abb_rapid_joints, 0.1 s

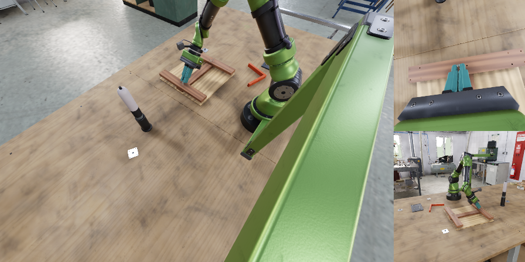R joints -14 36 -30 110 41 77 17, 402 56 58, 4 59 -81, 100 -5 1, 6. Camera 19 449 527, 29 -37 -88, -79 -61 0
MoveAbsJ [-13.9,36.3,-30.4,109.9,40.7,76.9,16.6], vmax, fine, tool0;
g_MoveTo 6.2;

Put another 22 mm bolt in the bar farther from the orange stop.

MoveAbsJ [-13.9,36.3,-30.4,110.0,40.9,76.8,16.4], vmax, fine, tool0;
g_MoveTo 0.2;
